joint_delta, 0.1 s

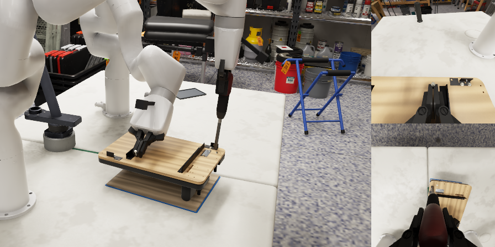R joints 8 20 33 83 -13 81 42, 527 -18 293, 0 -4 -100, 0 -100 4, 34. L joints 101 20 -53 132 103 48 -129, 335 -134 120, -10 -78 -62, -99 13 0, 2. Camera 670 -1010 610, -22 89 -40, 96 26 5

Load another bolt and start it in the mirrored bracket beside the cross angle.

R506487500520486486508466 L500502501499499500502498
